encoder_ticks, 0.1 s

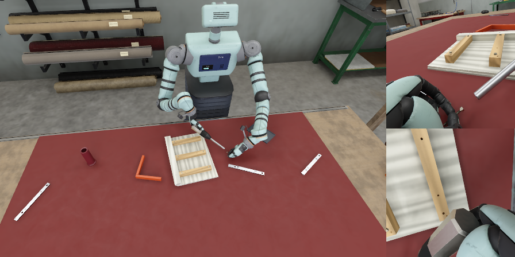R joints 34 23 -8 120 98 -136 -119, 499 -134 94, 67 59 -44, -49 -9 -87, 24, tips 9 20 104, 18 59 106, 3 54 105. L joints 60 18 -26 54 96 -72 10, 612 9 3, -34 -46 -82, -80 60 0, 0, tips 16 -35 90, 16 -45 90, 6 -38 53. Torso joints 182. Base. Camera 1255 -294 981, -66 10 -75, 13 99 1
2433,2309,1962,3417,3168,505,695,24,9,20,104,18,59,106,3,54,105,2732,2251,1748,2663,3135,1232,2166,0,16,-35,90,16,-45,90,6,-38,53,182,0,0,2048

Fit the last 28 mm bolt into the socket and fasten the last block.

2433,2309,1962,3418,3168,505,695,9,12,38,99,17,43,101,3,48,102,2731,2251,1748,2664,3135,1232,2166,0,17,-45,83,18,-36,85,6,-37,53,182,0,0,2048
